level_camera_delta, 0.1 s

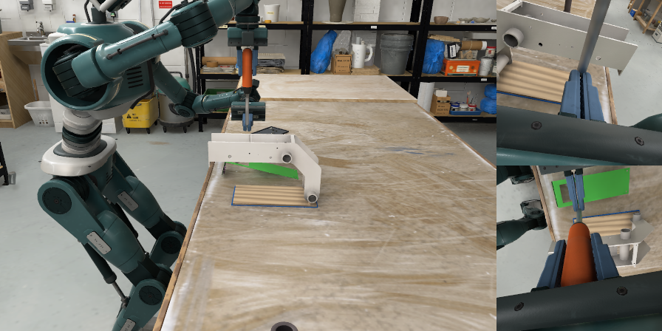R -2 224 1231, 0 100 -1, 100 0 5, 29. L -2 395 1242, -4 23 -97, -100 0 4, 2. Base. Camera 560, 0 39 92, 100 0 0

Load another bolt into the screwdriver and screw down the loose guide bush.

R501500500501500499471 L500499500500500500498 B500500500
